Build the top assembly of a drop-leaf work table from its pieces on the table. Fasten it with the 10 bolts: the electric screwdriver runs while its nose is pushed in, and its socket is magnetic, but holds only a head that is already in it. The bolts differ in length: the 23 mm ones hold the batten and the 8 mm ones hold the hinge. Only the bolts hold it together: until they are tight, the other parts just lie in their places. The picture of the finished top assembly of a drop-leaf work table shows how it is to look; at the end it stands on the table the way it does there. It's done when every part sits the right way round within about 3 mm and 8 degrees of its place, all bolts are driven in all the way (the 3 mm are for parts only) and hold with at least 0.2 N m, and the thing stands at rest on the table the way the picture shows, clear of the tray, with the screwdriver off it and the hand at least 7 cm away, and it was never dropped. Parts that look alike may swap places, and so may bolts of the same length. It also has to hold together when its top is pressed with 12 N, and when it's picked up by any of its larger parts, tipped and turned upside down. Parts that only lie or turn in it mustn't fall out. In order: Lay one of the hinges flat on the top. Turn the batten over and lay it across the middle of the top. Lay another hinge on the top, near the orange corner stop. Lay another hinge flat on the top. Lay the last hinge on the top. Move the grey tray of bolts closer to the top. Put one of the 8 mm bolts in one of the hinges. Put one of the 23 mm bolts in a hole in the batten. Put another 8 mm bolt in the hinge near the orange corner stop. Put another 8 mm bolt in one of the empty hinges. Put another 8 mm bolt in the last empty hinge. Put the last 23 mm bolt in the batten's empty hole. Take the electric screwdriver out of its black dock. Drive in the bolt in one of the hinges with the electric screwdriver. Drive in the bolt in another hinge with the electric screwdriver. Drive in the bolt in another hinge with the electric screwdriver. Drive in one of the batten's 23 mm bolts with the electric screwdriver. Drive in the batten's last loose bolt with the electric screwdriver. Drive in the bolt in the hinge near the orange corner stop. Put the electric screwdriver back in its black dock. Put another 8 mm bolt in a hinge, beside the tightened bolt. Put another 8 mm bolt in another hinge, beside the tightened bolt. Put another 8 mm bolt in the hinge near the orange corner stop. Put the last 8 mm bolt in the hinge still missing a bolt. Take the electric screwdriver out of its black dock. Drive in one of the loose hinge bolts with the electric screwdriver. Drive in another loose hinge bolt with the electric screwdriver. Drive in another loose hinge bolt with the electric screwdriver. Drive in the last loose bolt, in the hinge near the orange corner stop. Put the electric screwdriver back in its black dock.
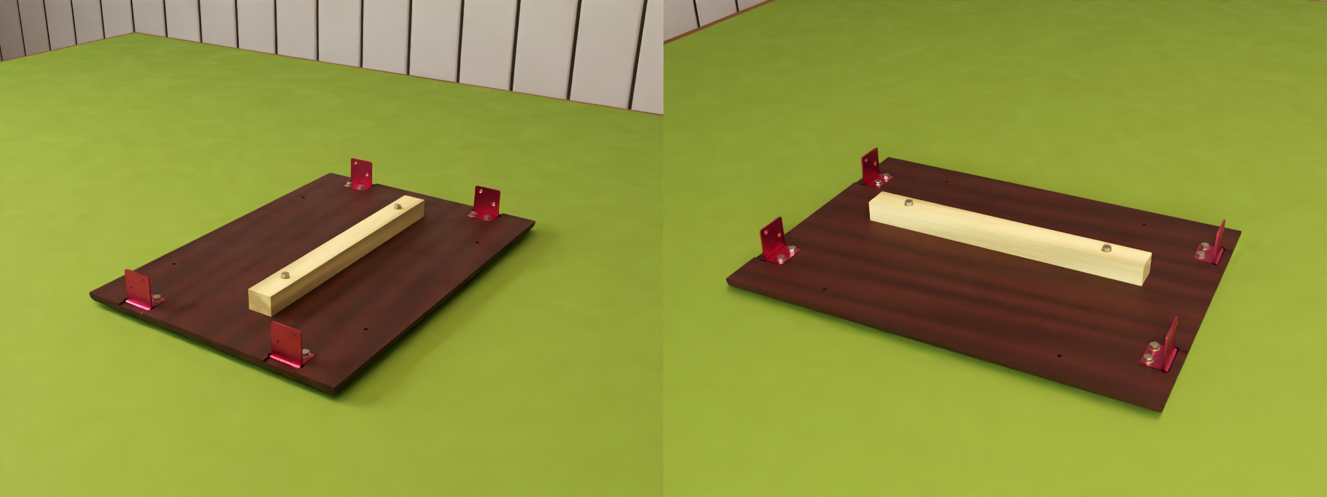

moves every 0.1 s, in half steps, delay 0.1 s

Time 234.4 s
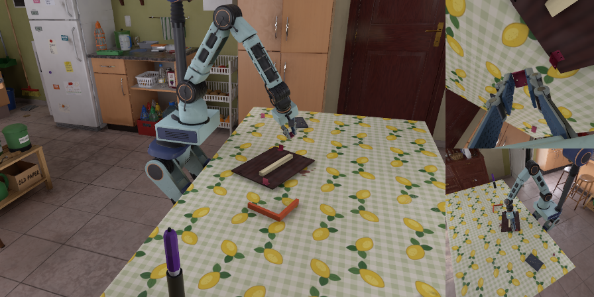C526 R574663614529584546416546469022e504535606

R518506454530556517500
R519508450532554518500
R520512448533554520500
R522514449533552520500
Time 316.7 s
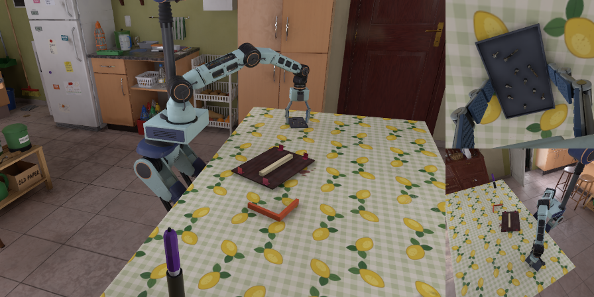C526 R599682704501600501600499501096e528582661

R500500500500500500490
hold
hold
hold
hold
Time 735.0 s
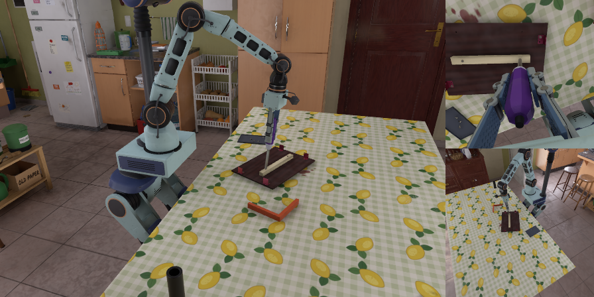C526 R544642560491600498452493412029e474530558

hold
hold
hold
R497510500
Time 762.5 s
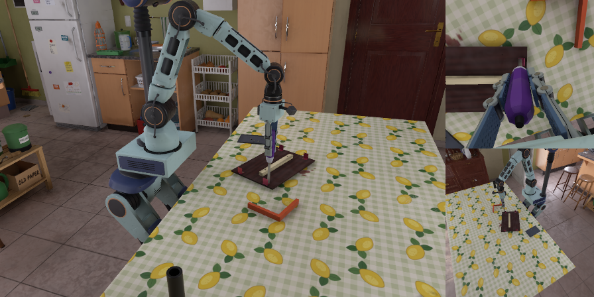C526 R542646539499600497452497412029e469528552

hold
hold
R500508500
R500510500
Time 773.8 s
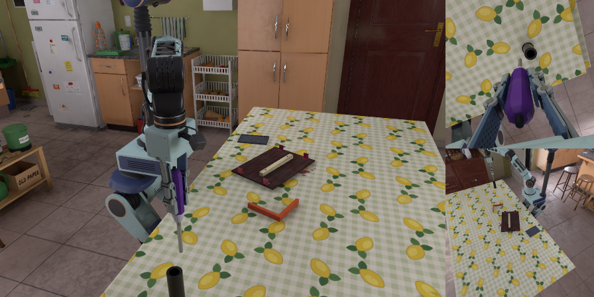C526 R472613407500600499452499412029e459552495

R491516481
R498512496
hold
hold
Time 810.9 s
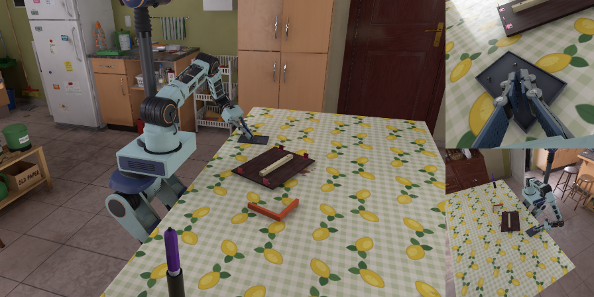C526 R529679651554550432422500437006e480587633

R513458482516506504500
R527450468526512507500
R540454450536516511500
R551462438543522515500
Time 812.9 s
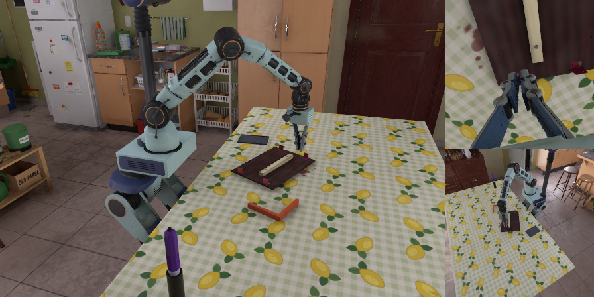C526 R581669586508599509425500566006e504552554

R517536496
R507520501
R501508501
hold
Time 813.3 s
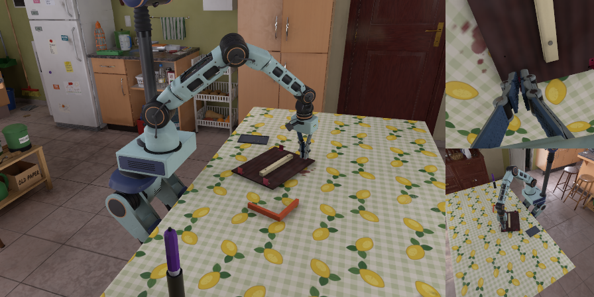C526 R584675585509599511428499569006e509557552

hold
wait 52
R501502501
R503504503
R502506504
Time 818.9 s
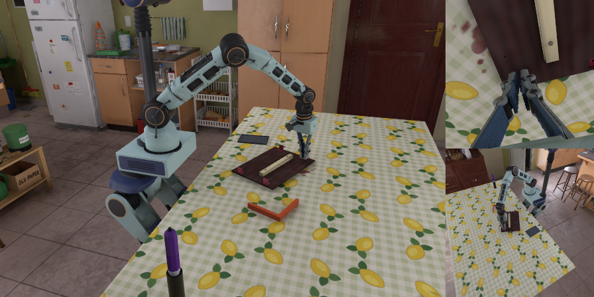C526 R584675585509599511428499569006e509557552

R502508504
R503508503
hold
R500502500
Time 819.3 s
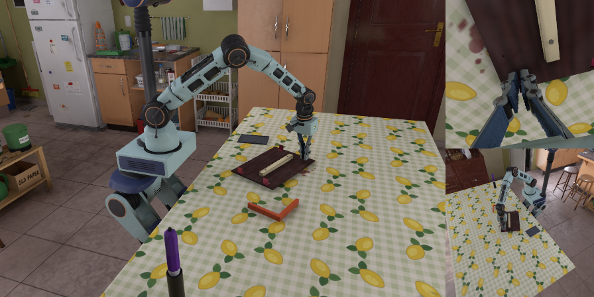C526 R585677586509599511428499569006e510559553

R500502500
R500502500
R499502501
hold
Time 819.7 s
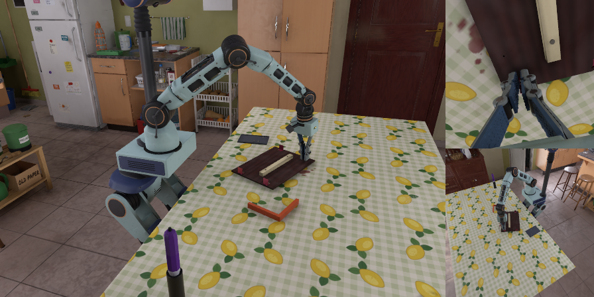C526 R585677586509599511428499569006e510559553

R499502499
hold
R500502500
hold
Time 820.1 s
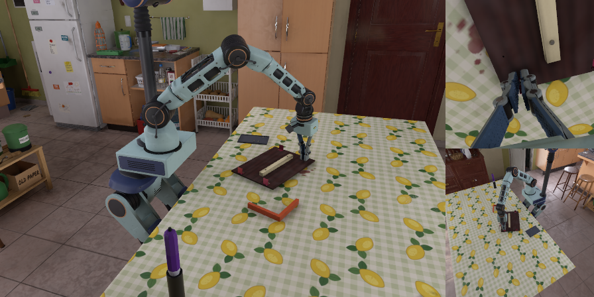C526 R585678586510599512428499569006e510559553

hold
R499502501
R500504500
hold
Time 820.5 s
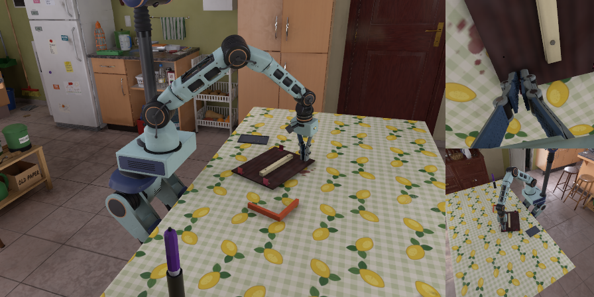C526 R585678586510599511428499569006e510559553

hold
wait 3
Re488484573
hold
hold
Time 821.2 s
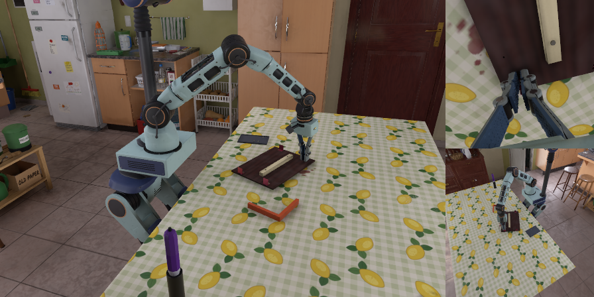C526 R585678586509599512428499569006e509558559

hold
hold
hold
hold
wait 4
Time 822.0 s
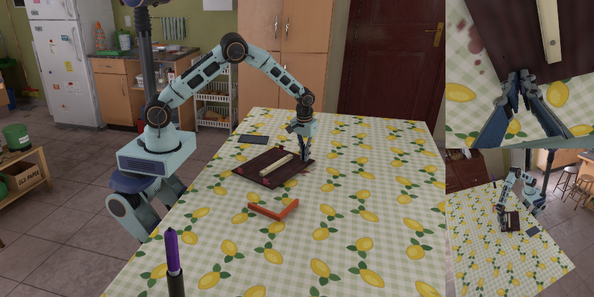C526 R585678586510599511428499569006e509557562

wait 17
R500502500500500500515
R500502500500500500504
R500500500
R500496500
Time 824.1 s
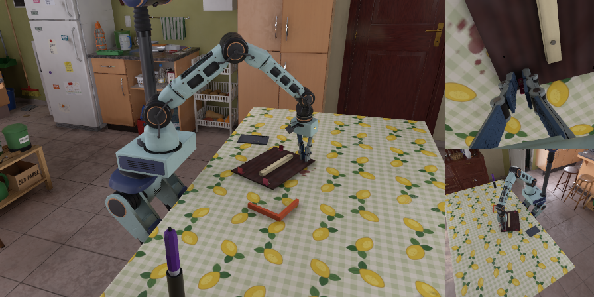C526 R585678586510599511428499569013e509557562

R499484499
R493466505503494497500
R486454512505484494500
R474460525509468490500
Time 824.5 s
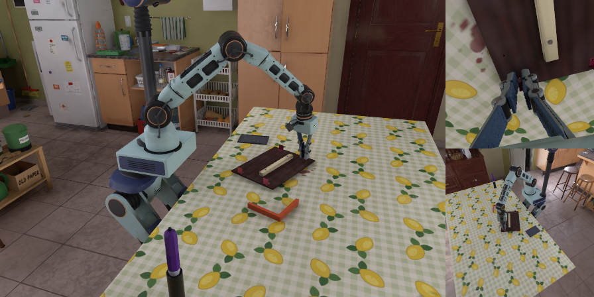C526 R584674586510599512426499568010e507555561

R462476538515454484500
R457488544516448479500
R458490543514446475500
R461492540513444471500
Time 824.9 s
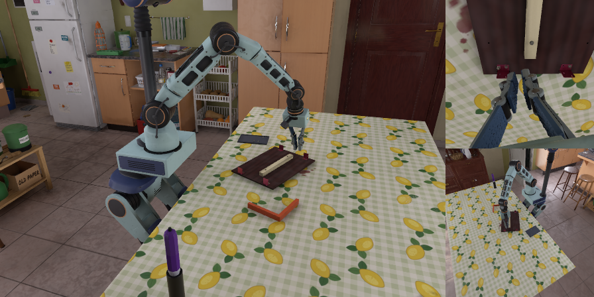C526 R577668594516595525409504542010e500547554

R462494538510446468500
R462496538506448464500
R465498538501448460500
R466500537498450458500
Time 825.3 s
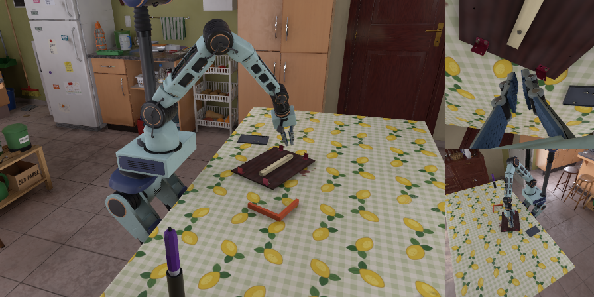C526 R569667602526588539404527504010e495545542

R466500537494452456500
R466500537488456457500
R466500537484458455500
R468502535481462456500
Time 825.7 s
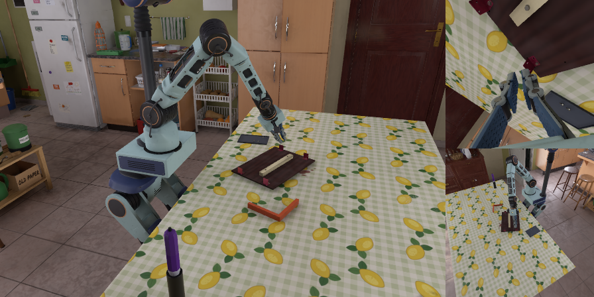C526 R562667610539580546422555469010e493544538

R470500532478466458500e481472586
R472502534474466457500
R473502532471468457500
R473502530470472459500
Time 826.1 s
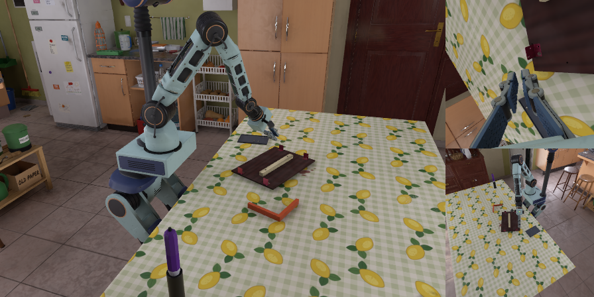C526 R555667618551573545456568441010e490539555

R473500530467472459500
R473502532464474459500
R473502532463474461500
R468506535460474461500
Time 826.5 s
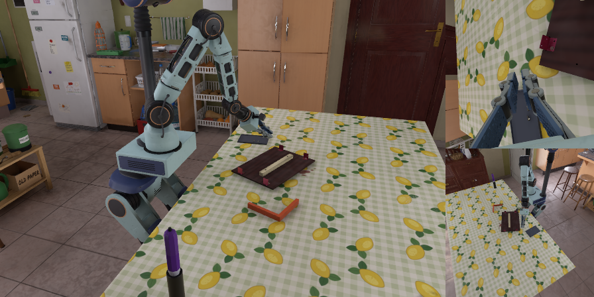C526 R549667625564565541492559419010e486538575

R469506537459476462500
R468510538459478462500
R466510540459478462500
R468516538462480468500
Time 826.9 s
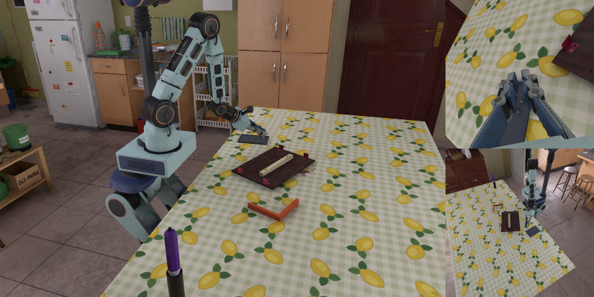C526 R544668632573558536519533408010e482542593

R473520532468484473500
R484522521479490484500
R493522507
R500514500
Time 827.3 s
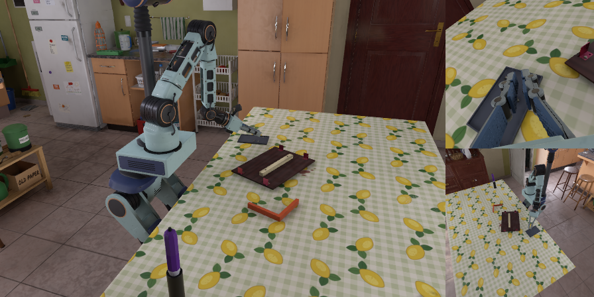C526 R537672640581550532537500407010e478549608

hold
hold
hold
hold
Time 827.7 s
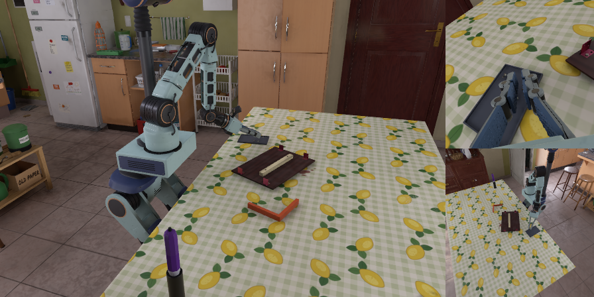C526 R537674640581550532537500407010e479551610

hold
hold
hold
hold
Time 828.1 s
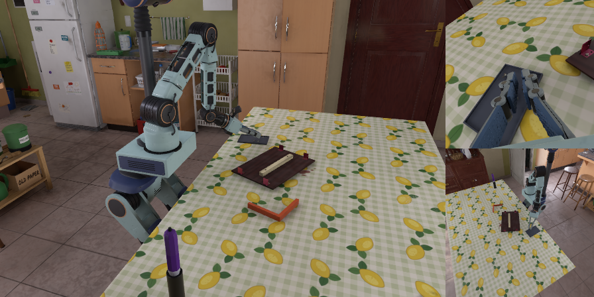C526 R537674640581550532537500407010e479551609

hold
hold
hold
hold
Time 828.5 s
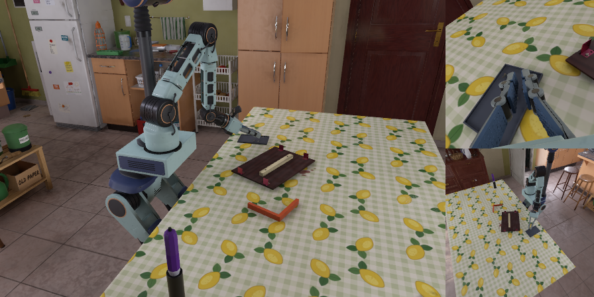C526 R537674640581550532537500407010e479551609

hold
hold
hold
hold
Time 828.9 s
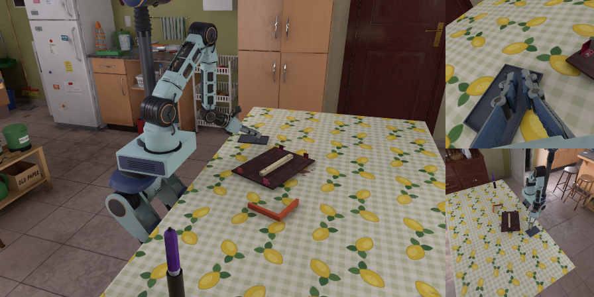C526 R537674640581550532537500407010e479551609

hold
hold
hold
hold
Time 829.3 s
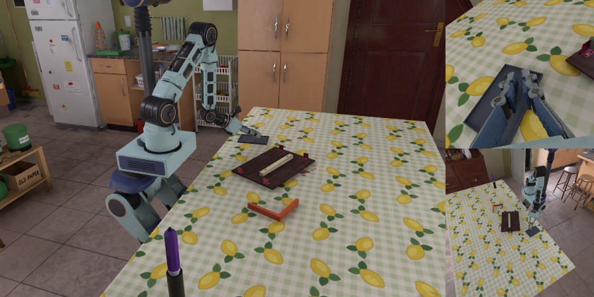C526 R537674640581550532537500407010e479551609

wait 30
R500504500
R500508500
R500512500
R500514500
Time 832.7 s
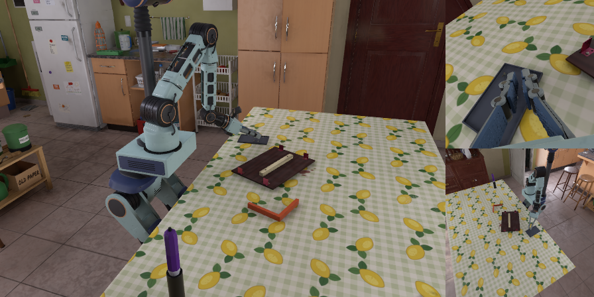C526 R537675640581550532537500407010e479552610

R501516501
R501514501
R500514500
R499514501
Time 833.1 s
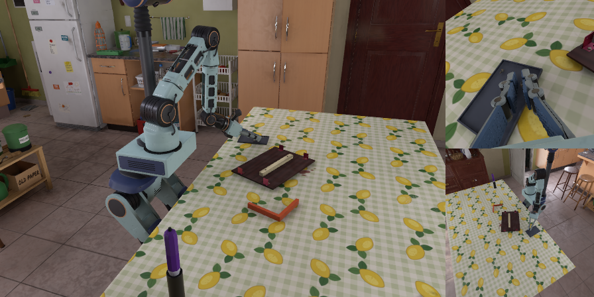C526 R537678640581550532537500407010e481555612

R499512501
R500506500
hold
hold
hold
